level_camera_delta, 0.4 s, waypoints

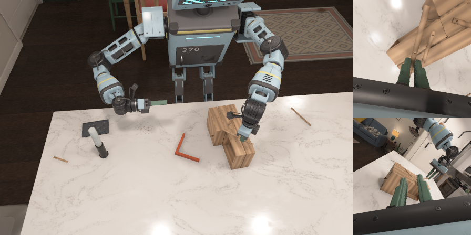R -64 904 763, 100 0 8, 5 -77 -64, 22. L 294 962 600, 0 100 0, 55 0 84, 9. Base. Camera 1166, -1 80 60, 100 1 0

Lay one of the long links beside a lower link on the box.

R500500500500500500500 L500502500500500500499
